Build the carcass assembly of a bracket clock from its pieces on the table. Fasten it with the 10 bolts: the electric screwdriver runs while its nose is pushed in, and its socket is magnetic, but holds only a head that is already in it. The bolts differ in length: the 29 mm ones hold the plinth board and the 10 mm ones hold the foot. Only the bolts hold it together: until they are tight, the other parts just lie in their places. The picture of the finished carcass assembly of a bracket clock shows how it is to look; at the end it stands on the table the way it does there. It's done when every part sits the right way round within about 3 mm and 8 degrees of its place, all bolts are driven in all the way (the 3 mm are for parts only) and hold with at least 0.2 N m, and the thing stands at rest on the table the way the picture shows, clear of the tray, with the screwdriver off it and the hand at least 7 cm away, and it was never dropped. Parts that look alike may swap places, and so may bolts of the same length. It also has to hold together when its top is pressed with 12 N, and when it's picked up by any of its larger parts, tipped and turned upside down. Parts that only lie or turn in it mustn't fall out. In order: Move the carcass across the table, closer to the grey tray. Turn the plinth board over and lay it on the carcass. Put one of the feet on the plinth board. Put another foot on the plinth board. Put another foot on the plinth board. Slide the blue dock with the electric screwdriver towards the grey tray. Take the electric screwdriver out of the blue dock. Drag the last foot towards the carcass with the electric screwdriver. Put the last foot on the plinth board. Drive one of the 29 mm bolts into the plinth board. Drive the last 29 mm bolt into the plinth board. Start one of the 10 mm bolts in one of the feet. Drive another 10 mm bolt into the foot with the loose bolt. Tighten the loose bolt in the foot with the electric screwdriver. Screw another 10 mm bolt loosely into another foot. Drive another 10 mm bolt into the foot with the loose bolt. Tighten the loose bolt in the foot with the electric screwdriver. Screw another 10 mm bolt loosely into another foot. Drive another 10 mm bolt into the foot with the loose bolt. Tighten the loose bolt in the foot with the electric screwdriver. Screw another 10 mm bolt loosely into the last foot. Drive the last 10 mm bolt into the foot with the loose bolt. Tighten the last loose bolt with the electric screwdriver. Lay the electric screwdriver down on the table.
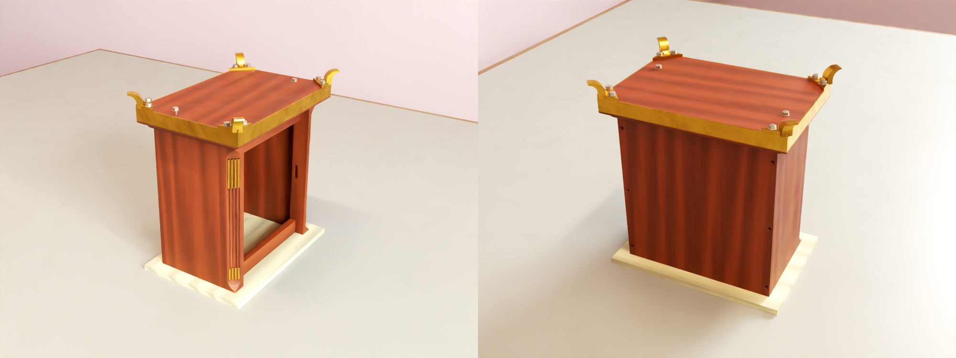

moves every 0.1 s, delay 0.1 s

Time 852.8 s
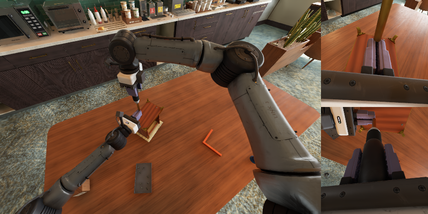C554 R472583333498600500529500596034e553545322 L470624334549505587587500450003e398620228 E473554

R500497499
R500500500 L500500500
hold
L500501500
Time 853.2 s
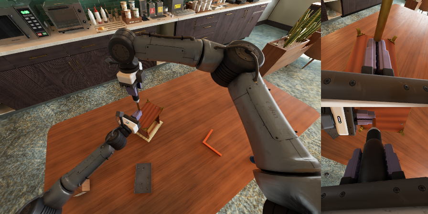C554 R472582332499600500529500596034e552544322 L470624334549505587587500451002e398620228 E473554

hold
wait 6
L500498500
R499499500 L500497500501500500500
hold
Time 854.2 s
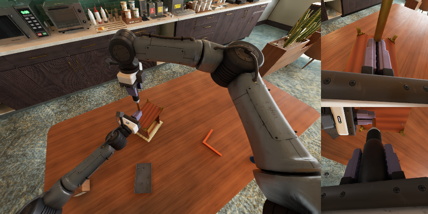C554 R472583332499600500529500596034e552545322 L470624334549505587587500451002e398620228 E473554

hold
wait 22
L500499500500500500518
hold
hold
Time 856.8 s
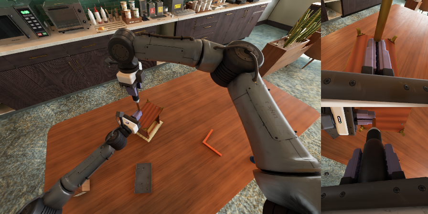C554 R471582332499600500529500596034e552544322 L470624334549504587587500451002e398620228 E473554

hold
hold
hold
R499498499 L496500496500500500540
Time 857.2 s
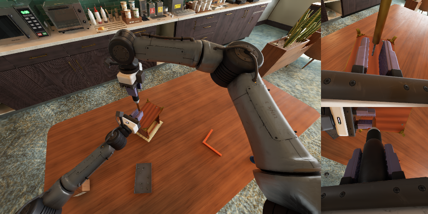C554 R471583332499600500529500596034e552545322 L470623334549504587587501450020e398620228 E473554

R498498498 L491498487499500500540
R494502495 L483497487494500503540
R488510492 L475499497486500508540e470445508
R485516490 L472508507485500509540
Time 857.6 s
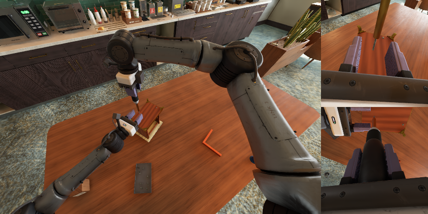C554 R470583331499600500529500596034e551545322 L466623330549508587587500450047e393616226 E473554

R485519490 L477525508489499507538
R490520491 L489533503494500503500
R496518494 L497527499
R499511499 L499517500
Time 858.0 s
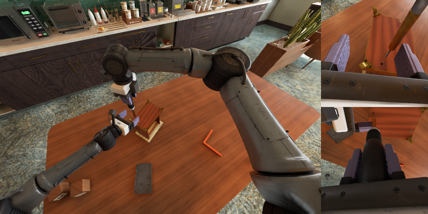C554 R465591327499600500529500596034e546549322 L457631332547526584587500451083e388603229 E473554

R499504501 L500511501
L500506501
hold
hold
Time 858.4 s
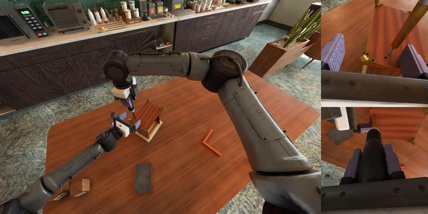C554 R464595327499600500529500596034e546550322 L457637332548526584587500451094e389607228 E473554

L500501500
hold
hold
hold
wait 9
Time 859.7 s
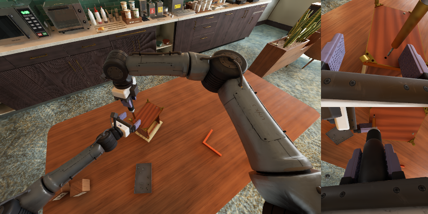C554 R464595327499600500529500596034e546550322 L457637332548526584587500451094e389607228 E473554

hold
hold
hold
R500502500
R500506500
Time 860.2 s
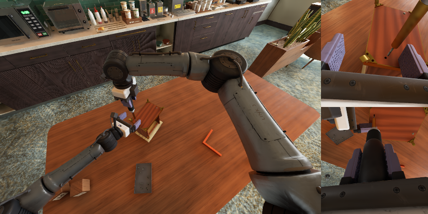C554 R464595327499600500529500596034e546550322 L457637332548526584587500451094e389607228 E473554

R499508500
R499505500
R499503500
R500502501
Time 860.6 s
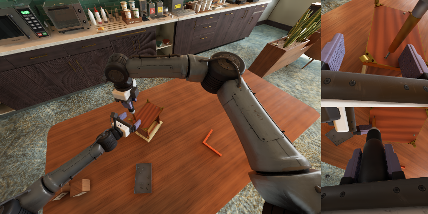C554 R464598327499600500529500596034e546552322 L457637332548526584587500451094e389607228 E473554

R500502501
R500500500
hold
hold
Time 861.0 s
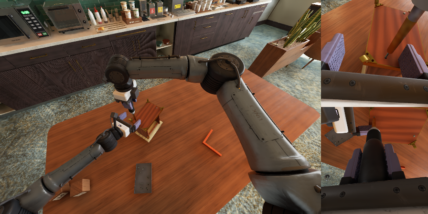C554 R464599327499600500529500596034e546553322 L457637332548526584587500451094e389607228 E473554

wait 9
R500500500
R500504500
R500509500
R500510500
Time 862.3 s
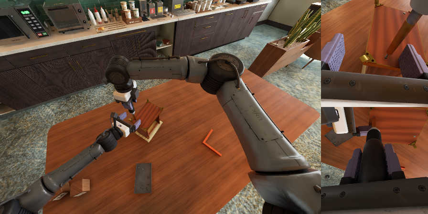C554 R464600327499600500529500596034e546553322 L457637332548526584587500451094e389607228 E473554

R500508501
R501505501e500500500
R501504500
R500505500
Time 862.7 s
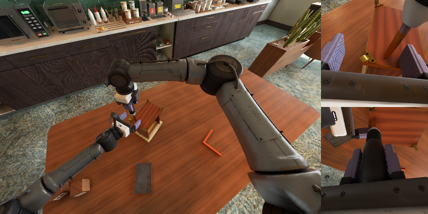C554 R464602327498600500529501596034e546554323 L457636332548526584587500451094e389607228 E473554

R500506500
R500506500
hold
hold
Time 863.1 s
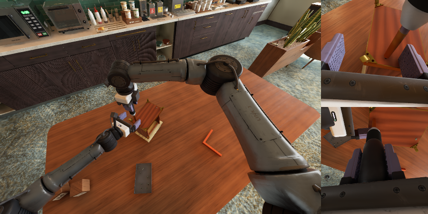C554 R464603327499600499529501596034e546555323 L457636332548526584587500451094e389607228 E473554

hold
hold
hold
hold
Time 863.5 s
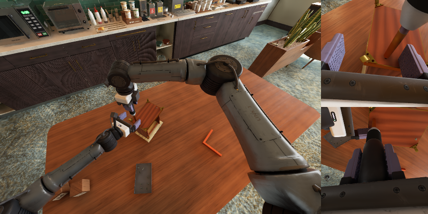C554 R464603327499600500529501596034e546555323 L457636332548526584587500451094e389607228 E473554

hold
hold
hold
hold
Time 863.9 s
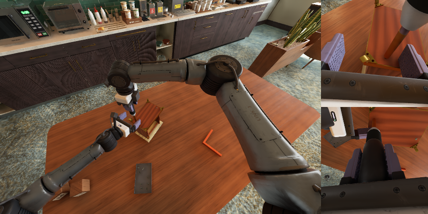C554 R464603327499600500529501596034e546555323 L457636332548526584587500451094e389607228 E473554

hold
hold
hold
hold
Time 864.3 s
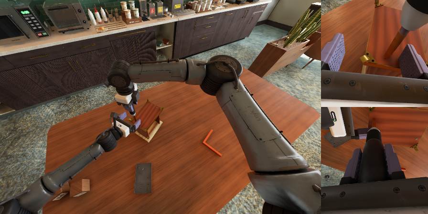C554 R464603327499600500529501596034e546555323 L457636332548526584587500451094e389607228 E473554

hold
hold
hold
hold
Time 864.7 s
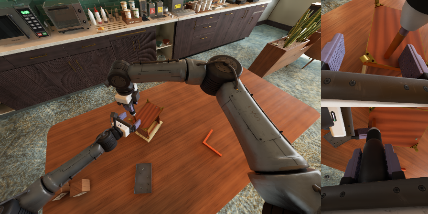C554 R464603327499600499529501596034e546555323 L457636332548526584587500451094e389607228 E473554

hold
hold
hold
hold
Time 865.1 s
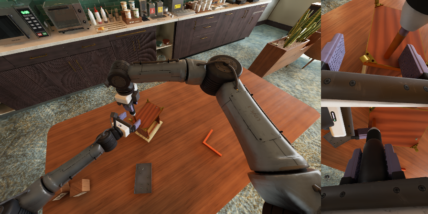C554 R464603327499600499529501596034e546555323 L457636332548526584587500451094e389607228 E473554

hold
hold
hold
hold
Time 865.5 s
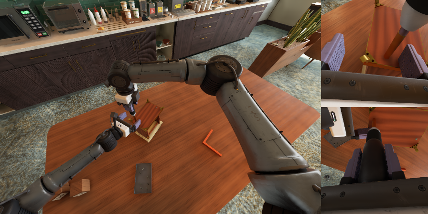C554 R464603327499600499529501596034e546555323 L457636332548526584587500451094e389607228 E473554

hold
hold
R500504500
hold
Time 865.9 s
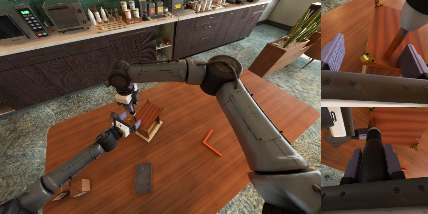C554 R464603327499600499529501596034e546555323 L457636332548526584587500451094e389607228 E473554

R500504500
hold
hold
R500504500
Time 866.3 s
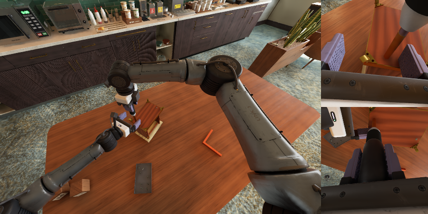C554 R464604327499600499529501596034e546555323 L457636332548526584587500451094e389607228 E473554

hold
hold
hold
R500504500
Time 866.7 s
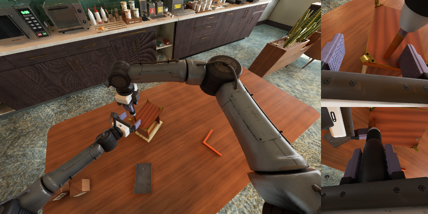C554 R464604327499600499529501596034e546555323 L457636332548526584587500451094e389607228 E473554

hold
hold
hold
R500504500
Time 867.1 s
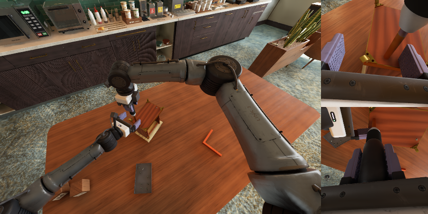C554 R464604327499600499529501596034e546555323 L457636332548526584587500451094e389607228 E473554

hold
hold
hold
hold
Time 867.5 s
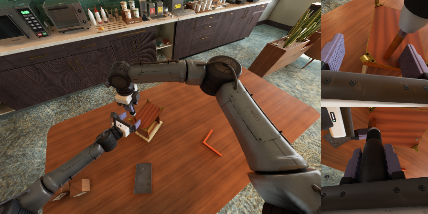C554 R464604327499600499529501596034e546555323 L457636332548526584587500451094e389607228 E473554

R500504500
hold
hold
hold
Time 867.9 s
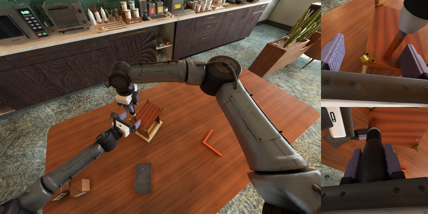C554 R464604327499600499529501596034e546555323 L457636332548526584587500451094e389607228 E473554

hold
R500504500
hold
hold
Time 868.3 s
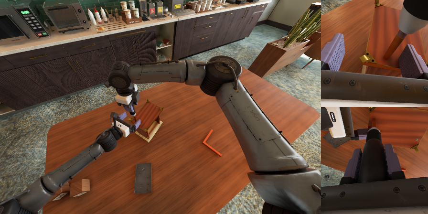C554 R464605327499600499529501596034e546555323 L457636332548526584587500451094e389607228 E473554

hold
hold
R500504500
hold
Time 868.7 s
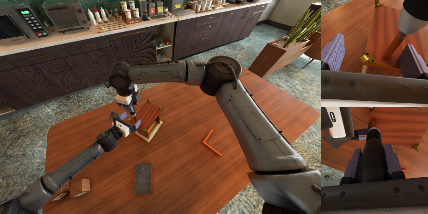C554 R464605327499600499529501596034e546555323 L457636332548526584587500451094e389607228 E473554

hold
hold
hold
hold
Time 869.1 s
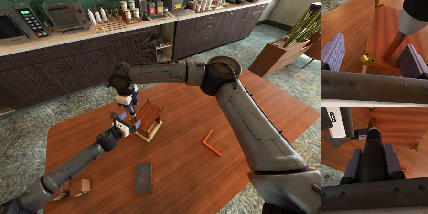C554 R464605327499600499529501596034e546555323 L457636332548526584587500451094e389607228 E473554

R500504500
hold
hold
hold
hold
R500504500
hold
R500505500
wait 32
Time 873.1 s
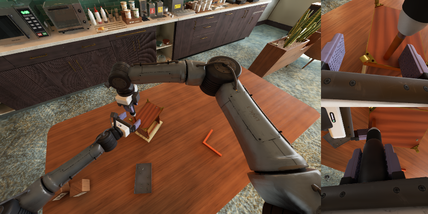C554 R464605327499600499529501596034e546556323 L457636332548526584587500451094e389607228 E473554

hold
hold
hold
hold
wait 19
